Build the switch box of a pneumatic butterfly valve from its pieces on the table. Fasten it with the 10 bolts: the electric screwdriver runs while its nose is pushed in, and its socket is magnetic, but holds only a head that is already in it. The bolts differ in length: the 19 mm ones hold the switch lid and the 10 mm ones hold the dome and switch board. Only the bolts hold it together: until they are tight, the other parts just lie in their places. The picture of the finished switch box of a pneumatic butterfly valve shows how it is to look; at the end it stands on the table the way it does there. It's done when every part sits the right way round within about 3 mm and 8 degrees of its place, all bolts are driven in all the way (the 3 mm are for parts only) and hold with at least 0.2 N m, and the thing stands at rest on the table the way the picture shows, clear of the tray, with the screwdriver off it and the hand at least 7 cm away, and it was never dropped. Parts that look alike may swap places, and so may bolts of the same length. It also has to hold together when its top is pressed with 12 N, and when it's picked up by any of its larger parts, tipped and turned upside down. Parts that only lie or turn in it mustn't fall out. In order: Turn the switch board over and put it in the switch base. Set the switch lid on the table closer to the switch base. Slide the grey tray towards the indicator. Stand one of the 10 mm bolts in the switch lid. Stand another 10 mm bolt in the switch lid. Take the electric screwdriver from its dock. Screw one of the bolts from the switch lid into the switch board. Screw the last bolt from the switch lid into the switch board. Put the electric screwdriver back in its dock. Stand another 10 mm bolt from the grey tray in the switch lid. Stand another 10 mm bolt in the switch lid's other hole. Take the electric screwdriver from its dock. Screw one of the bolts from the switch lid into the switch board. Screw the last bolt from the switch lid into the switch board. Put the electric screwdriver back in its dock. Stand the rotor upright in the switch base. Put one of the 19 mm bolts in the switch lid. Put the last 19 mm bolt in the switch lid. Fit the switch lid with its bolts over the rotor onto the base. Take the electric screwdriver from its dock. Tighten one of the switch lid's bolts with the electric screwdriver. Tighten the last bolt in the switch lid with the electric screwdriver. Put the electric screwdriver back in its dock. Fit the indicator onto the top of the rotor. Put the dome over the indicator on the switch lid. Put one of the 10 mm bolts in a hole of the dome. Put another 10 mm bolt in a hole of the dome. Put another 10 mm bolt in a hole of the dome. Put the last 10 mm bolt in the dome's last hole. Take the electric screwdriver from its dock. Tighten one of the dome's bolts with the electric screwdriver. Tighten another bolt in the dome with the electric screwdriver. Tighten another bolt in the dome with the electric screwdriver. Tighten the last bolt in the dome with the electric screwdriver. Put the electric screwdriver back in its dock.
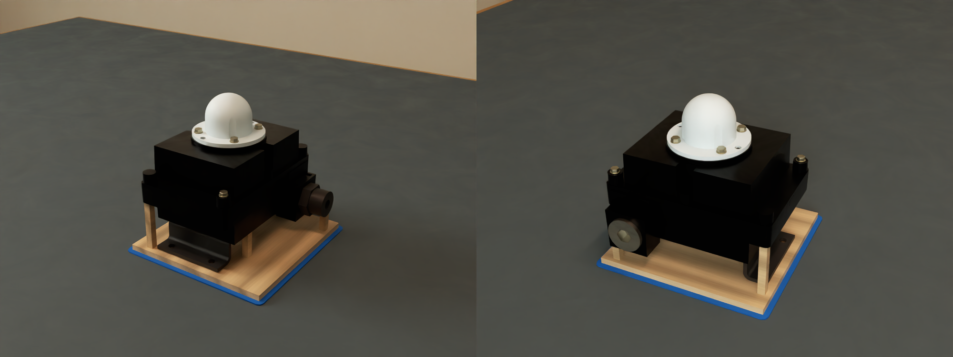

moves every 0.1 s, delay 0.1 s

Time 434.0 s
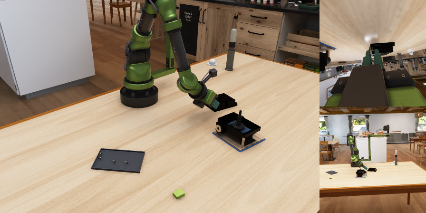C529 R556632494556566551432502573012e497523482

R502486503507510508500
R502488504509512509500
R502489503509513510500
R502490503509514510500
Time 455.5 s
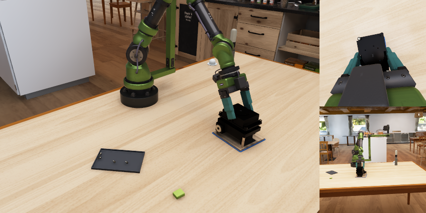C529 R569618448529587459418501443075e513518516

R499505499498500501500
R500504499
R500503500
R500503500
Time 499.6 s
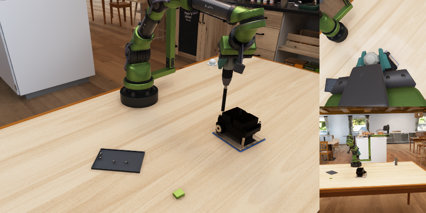C529 R555577459496575566600500506035e502529476

R520482491497515501500
R523486491498517500500
R524490491498518500500
R525494490498518500500
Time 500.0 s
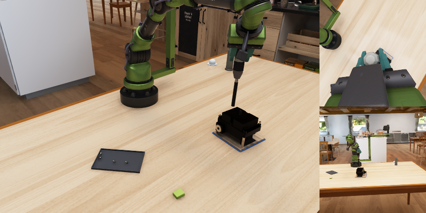C529 R564570456510578562599501483035e503530475

R525497489499519499500
R525500489500519499500
R524502488501519499500
R525505489501518499500
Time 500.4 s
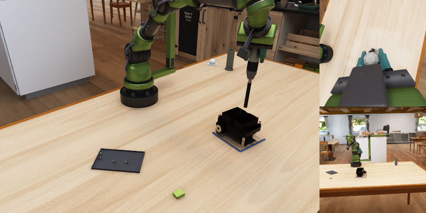C529 R575570451527578556590500457035e506531476

R524509490502518498500
R521514491503516498500
R517516491502513498500
R512517493502510499500
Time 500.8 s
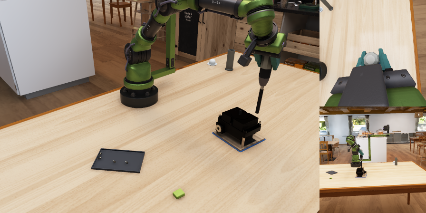C529 R584574447542575551577500436035e508532476

R508515495501506499500
R504511498500503500500e499501498
R501506500500501500500
R499503500
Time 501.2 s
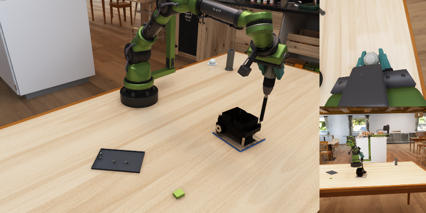C529 R588580446546574548572500430035e509533476

hold
hold
hold
hold
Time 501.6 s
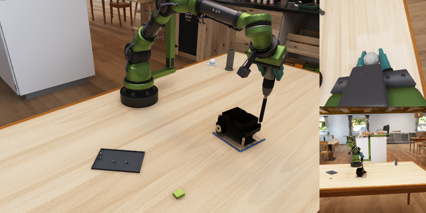C529 R587581446547574548572500430035e508533475

hold
hold
hold
hold
hold
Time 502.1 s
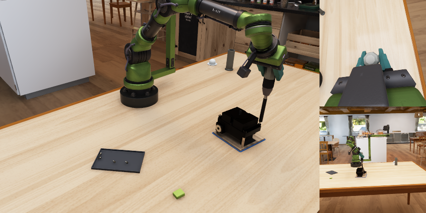C529 R587581446547574548572500430035e508533475

R500500500
R499501500
R499503499
R499504499
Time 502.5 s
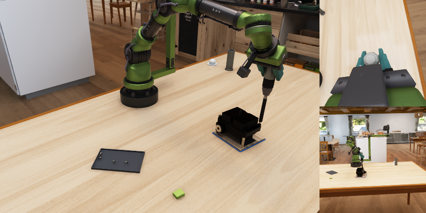C529 R587581446547574548572500430035e508533476

R500505499
R500505500
R500506500
R499506500
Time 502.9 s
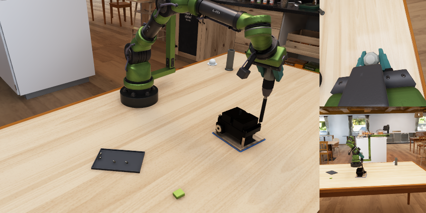C529 R587581445547574548571500430035e508533475

hold
R500506502
hold
hold
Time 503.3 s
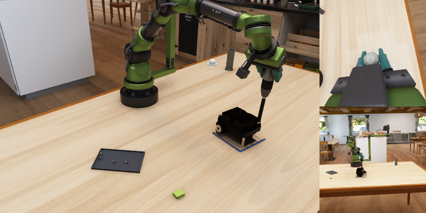C529 R587582446546575548572501430035e508533476

R500507499
hold
hold
R502508501
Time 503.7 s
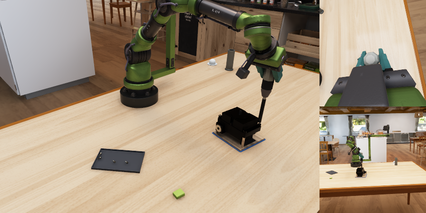C529 R587582445546575548571501430035e508532476

hold
R500509499
R499510501
hold
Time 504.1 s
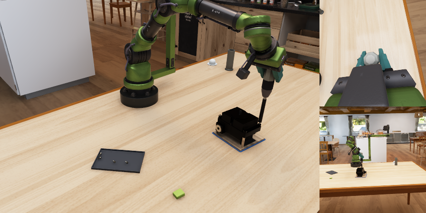C529 R587582445546575547571500430035e508533475

R501499500
hold
hold
hold
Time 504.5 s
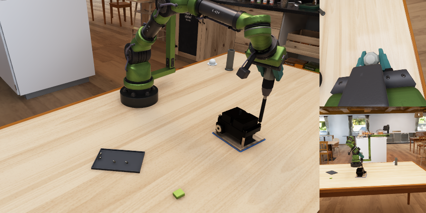C529 R587581445547574548572500430035e508533475

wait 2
R500503500
R500504500
R500505500
R499507500
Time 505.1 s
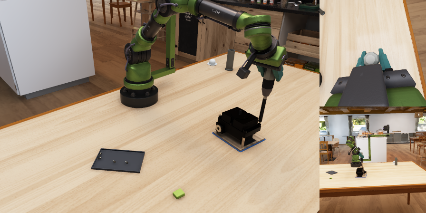C529 R587581445547574548572500430035e508533475

R499508500
R499507500
R499507500
hold
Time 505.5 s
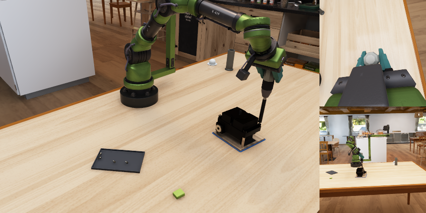C529 R587582445547574548572500430035e508533475

hold
hold
hold
hold
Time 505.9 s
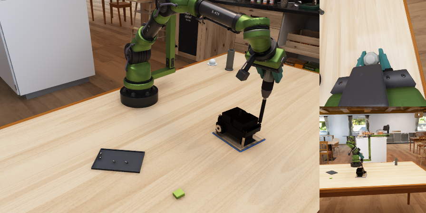C529 R587582445547574548572500430035e508533475

hold
hold
R500504500
R500502500
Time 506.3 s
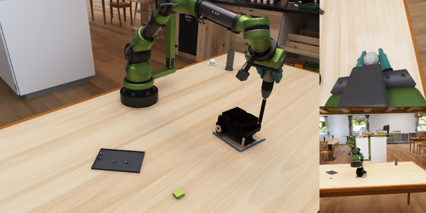C529 R587583445547574548572500430035e508533475

R499500500
R499499500
R499499499
R499499499
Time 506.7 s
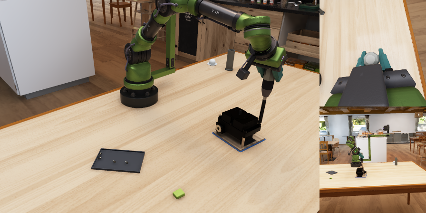C529 R587582445547574548572500430035e508532476

R499498500
R500499500
R500500500
R499501500
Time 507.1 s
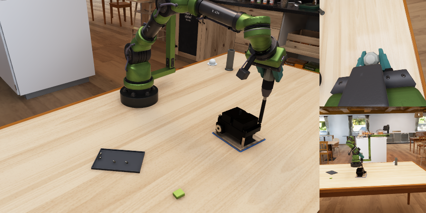C529 R587582445547574548572500430035e508533475

R499502500
R499503499
R499504499
R499504500
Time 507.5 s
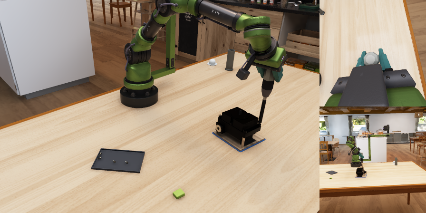C529 R587582445547574548572500430035e508533475

R500505500
hold
hold
R500505500
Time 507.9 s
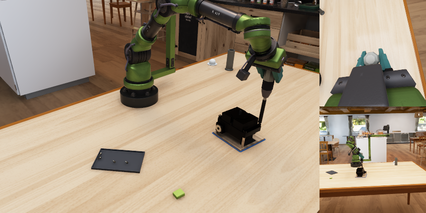C529 R587582445547574548572500430035e508533475

hold
R499505500
R499505500
hold
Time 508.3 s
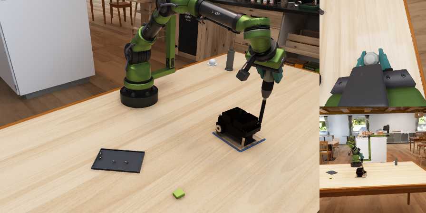C529 R587583445547574548572500430035e508533475

R500506500
hold
hold
hold
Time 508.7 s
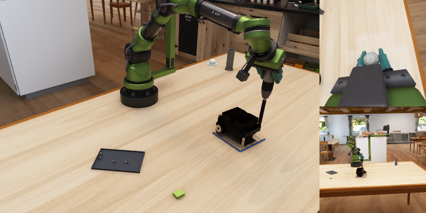C529 R587583445547574548572500430035e508533475

hold
hold
R500505500
hold
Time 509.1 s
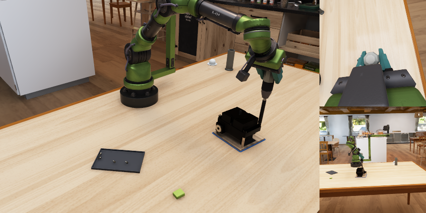C529 R587583445547574548572500430035e508533475

hold
hold
R499505500
hold
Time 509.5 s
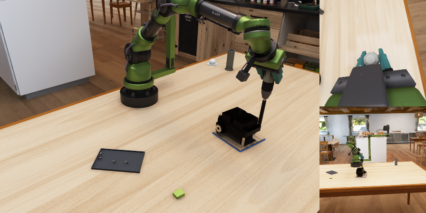C529 R587583445547574548572500430035e508533475

R499505500
hold
hold
R500505500
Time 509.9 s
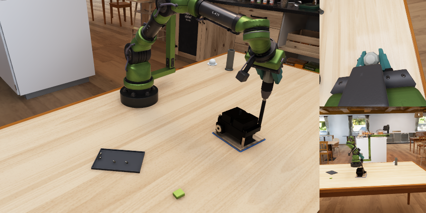C529 R587583446547574548572500430035e508533476

hold
hold
hold
hold
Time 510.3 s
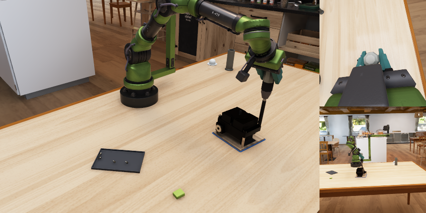C529 R587583446547574548572500430035e508533476

hold
hold
hold
hold
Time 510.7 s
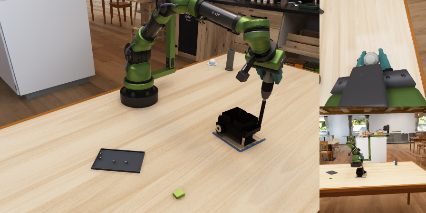C529 R587583446547574548572500430035e508533476

hold
hold
R500505500
hold
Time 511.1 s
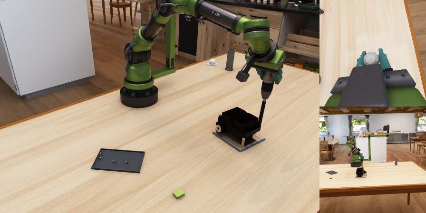C529 R587583446547574548572500430035e508533476

hold
hold
hold
hold
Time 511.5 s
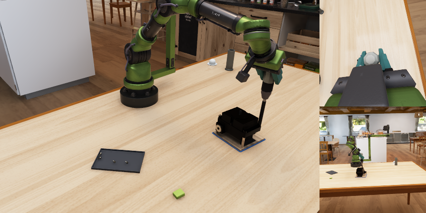C529 R587584445547574548572500430035e508533475

hold
hold
hold
hold
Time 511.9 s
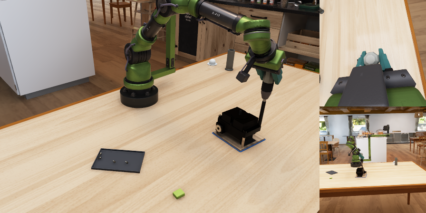C529 R587584446547574549572500431035e509533475

hold
R499505500
hold
hold
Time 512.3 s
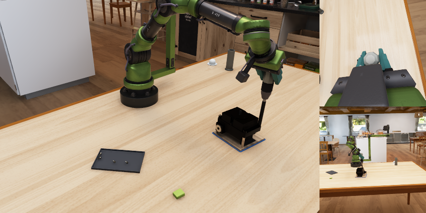C529 R587584446547574548572500430035e508533476

hold
hold
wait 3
R500505500
hold
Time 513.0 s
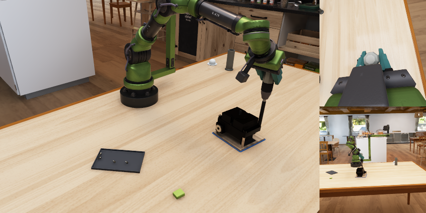C529 R587584446547574548572500430035e508533476

hold
hold
hold
R500505500
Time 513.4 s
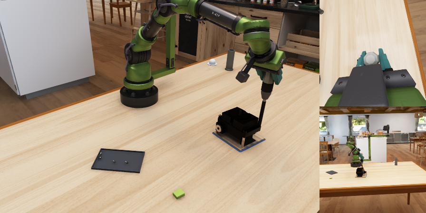C529 R587584446547574548572500430035e508533476

hold
R500506500
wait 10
R499504500
R499503500
R499501500
hold
R500502500
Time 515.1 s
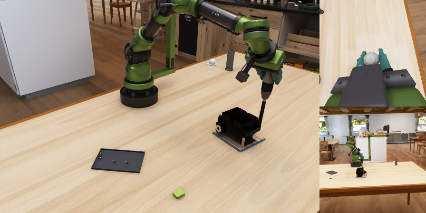C529 R587583446547574548572500430035e508533476

hold
hold
hold
hold
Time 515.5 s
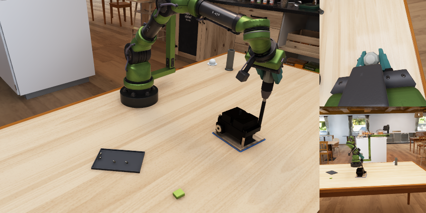C529 R587583446547574548572500430035e508533476

hold
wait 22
R499502500
R499501500
R500496501
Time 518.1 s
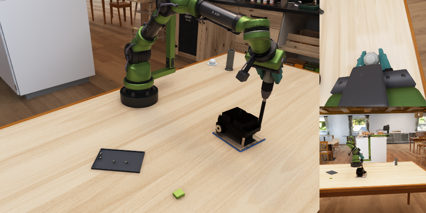C529 R587583446547574548572500430035e508533476

R500491503
R501484511500499501500
R501481520500497501500
R501482533500495502500
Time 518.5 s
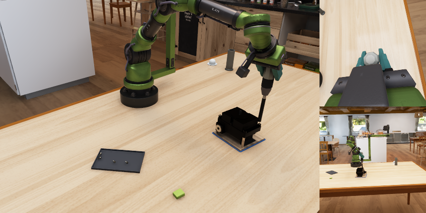C529 R587580447547574548572499430035e508531477

R502485542499494502500
R504487549498493501500
R504489552499492501500
R504491554499492501500
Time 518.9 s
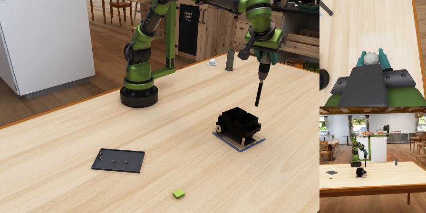C529 R588574464541576550577500437035e506524487

R504493554499492501500
R503493553499492500500
R503492553499492500500
R503492555499492501500
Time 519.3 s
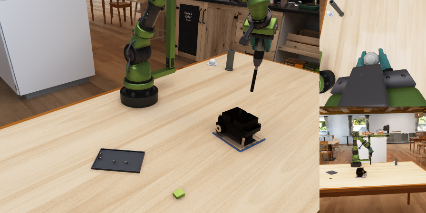C529 R589570487534577553584500446035e504518497

R504494555499492501500
R504494555500492501500
R504493554500492500500
R503494555500492500500
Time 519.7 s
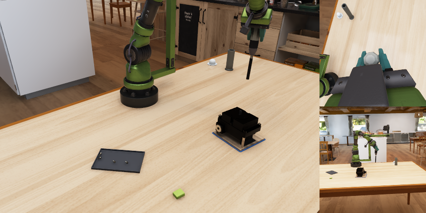C529 R591568511527578556590500457035e502515505

R503495555500492500500
R503496555500492501500
R503495555500493500500
R503496555501492500500
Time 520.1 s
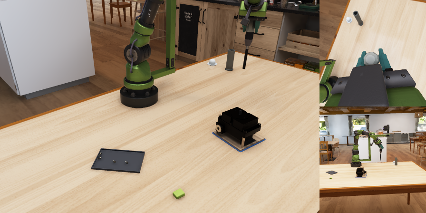C529 R592566535519579558595501468035e504515510

R503497553501492500500e512504505
R503498553501492500500
R503498553501493500500
R501499555501492500500
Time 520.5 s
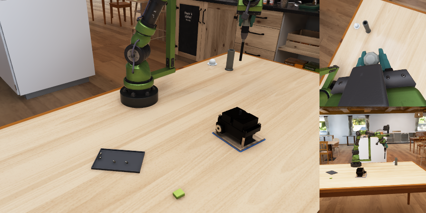C529 R593565558512578561598501479035e509517514

R501499555502492500500
R503499554502493500500
R504500554502493499500
R504501554502492499500
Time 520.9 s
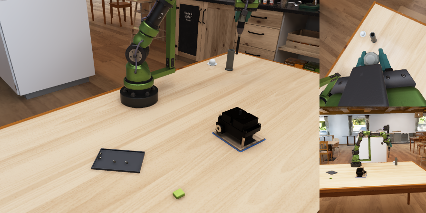C529 R594565582505577563600502491035e517521520

R504502554502492500500
R504503552502493500500
R504504551503493499500
R504507543502494499500
